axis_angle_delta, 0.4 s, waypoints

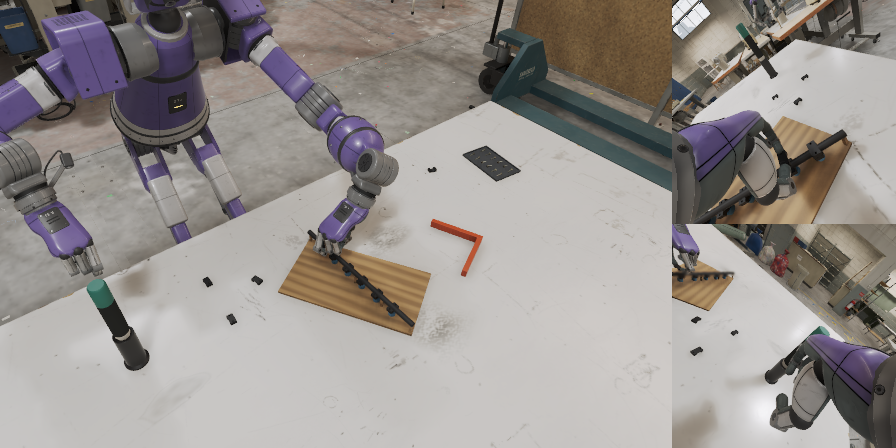R 480 -370 932, -1 0 -100, 99 17 -1, 19, tips 16 23 106, 17 70 107, 6 43 74, -10 40 66. L 631 91 809, 0 0 -100, -6 100 0, 9, tips 17 -30 106, 18 -64 107, 6 -45 63, -10 -44 55. Base. Camera 1214 -354 1596, -57 44 -69, 61 80 1

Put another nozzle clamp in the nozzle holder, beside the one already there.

right position: 0.0 0.0 0.0; rotation: 0.63 -0.77 0.12 0.1; gripper: 1.9; index: 0.0 0.0 0.0; middle: 0.0 0.0 0.0; ring: 0.0 0.0 0.0
left position: 0.2 0.0 -0.2; rotation: 0.13 -0.22 -0.97 1.4; gripper: 0.0; thumb: 0.0 -0.5 -0.2; index: 0.1 0.6 -0.3; middle: 0.0 0.0 0.0; ring: 0.0 0.0 0.0
base: 0.0 0.0 0.0
